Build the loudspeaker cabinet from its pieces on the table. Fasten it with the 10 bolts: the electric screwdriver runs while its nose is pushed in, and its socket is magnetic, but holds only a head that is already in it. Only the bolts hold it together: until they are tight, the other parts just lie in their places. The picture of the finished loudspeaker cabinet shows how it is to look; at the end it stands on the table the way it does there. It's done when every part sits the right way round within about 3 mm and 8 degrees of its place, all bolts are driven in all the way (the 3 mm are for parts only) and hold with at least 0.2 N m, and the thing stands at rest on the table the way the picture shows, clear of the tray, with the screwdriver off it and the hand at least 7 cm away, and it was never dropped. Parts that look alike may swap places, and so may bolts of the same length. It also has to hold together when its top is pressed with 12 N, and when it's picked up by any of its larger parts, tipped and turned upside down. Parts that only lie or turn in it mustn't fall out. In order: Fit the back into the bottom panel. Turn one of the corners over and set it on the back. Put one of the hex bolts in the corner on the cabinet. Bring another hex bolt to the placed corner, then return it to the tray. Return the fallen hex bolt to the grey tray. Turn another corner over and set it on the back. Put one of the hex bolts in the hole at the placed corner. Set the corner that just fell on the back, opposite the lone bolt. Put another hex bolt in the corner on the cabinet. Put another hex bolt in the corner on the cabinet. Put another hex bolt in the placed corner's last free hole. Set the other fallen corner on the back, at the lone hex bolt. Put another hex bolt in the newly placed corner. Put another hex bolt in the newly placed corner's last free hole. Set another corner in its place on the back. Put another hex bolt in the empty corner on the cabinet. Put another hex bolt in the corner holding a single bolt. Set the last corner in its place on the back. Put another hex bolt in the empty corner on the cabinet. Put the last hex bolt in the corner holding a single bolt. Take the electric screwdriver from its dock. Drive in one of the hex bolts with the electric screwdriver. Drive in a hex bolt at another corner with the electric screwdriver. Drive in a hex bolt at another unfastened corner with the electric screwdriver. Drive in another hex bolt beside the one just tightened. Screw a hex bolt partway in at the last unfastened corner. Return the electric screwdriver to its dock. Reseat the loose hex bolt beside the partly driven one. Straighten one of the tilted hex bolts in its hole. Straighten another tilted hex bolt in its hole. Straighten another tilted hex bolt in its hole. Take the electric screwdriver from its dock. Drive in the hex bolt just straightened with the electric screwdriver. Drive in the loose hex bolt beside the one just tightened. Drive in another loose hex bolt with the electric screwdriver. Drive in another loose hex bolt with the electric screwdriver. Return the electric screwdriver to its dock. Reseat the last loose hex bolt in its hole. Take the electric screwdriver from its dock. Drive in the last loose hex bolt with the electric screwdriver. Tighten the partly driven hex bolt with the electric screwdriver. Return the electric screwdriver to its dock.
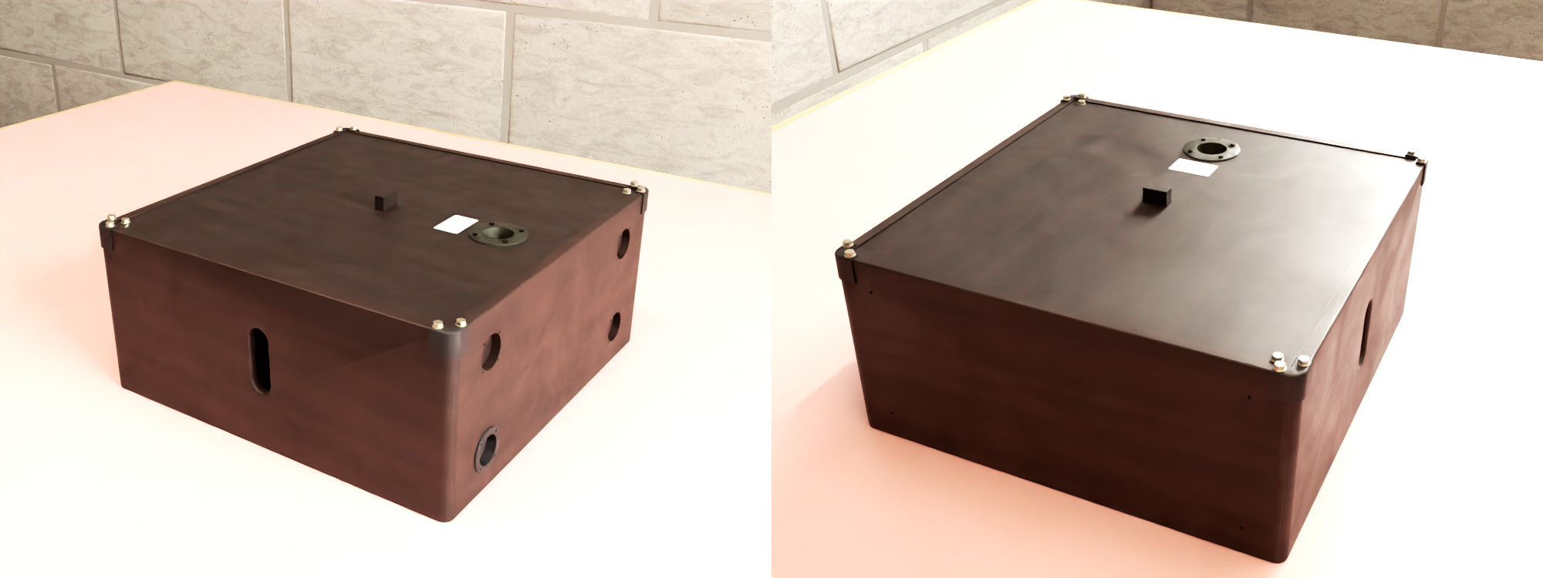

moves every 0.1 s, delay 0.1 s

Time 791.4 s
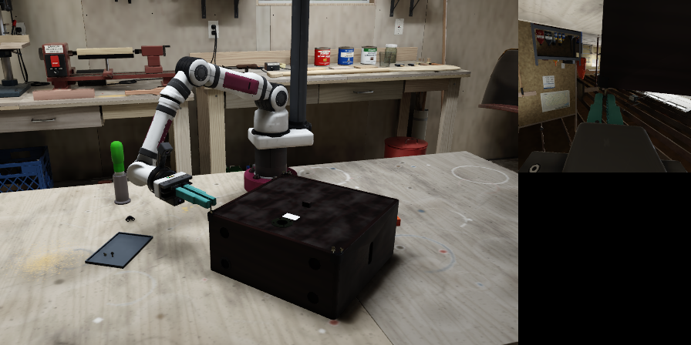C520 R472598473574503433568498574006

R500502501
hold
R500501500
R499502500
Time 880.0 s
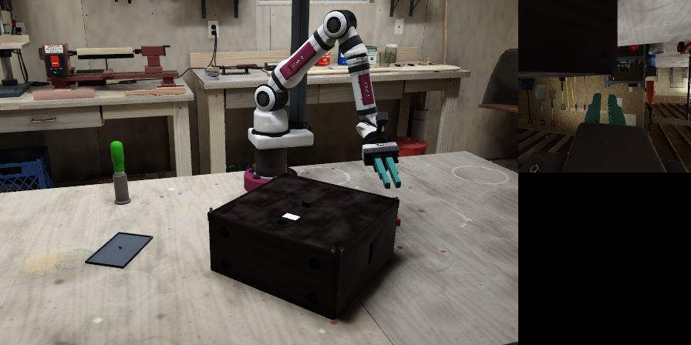C520 R569593487499526403599488496011

R454490476501525474500
R452492478500527473500
R451494481499528473500
R451495484498528473503
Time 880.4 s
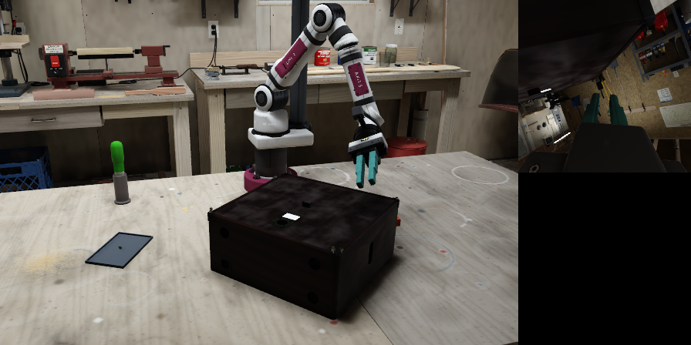C520 R550588476476533409580454462015

R451493487497529474500
R451493490496529475505
R450495492494530475500
R451496494493530476500
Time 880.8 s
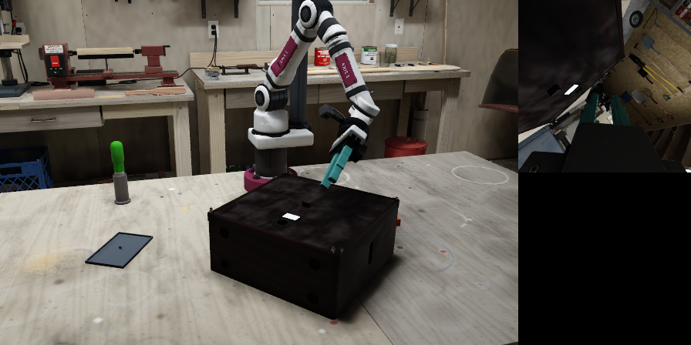C520 R529586470455544422535428440020

R453495496493531477500
R454496498492531478503
R455498500491531479500
R456500503490532480500
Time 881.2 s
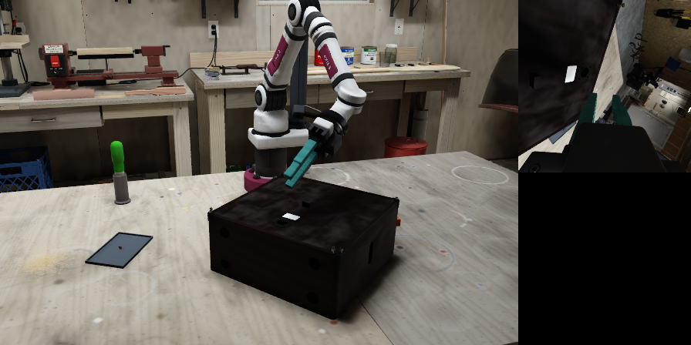C520 R509584468441555440480419445023

R458501504490533481500
R460502505489533482500
R460502507489533483500
R460503508489533484504
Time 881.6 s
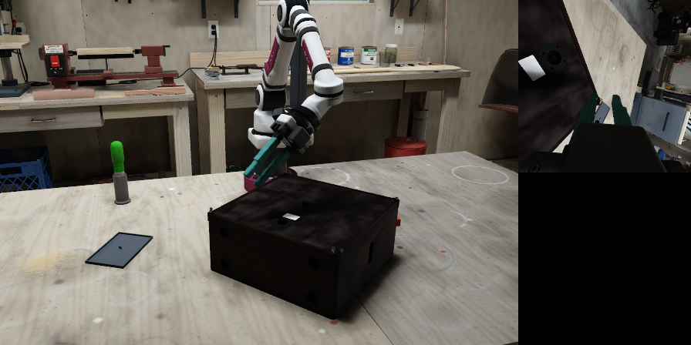C520 R491584469435566462437426477023

R461504507488533485500
R463505507488534486500
R466505508489534486497
R467505508489534487500
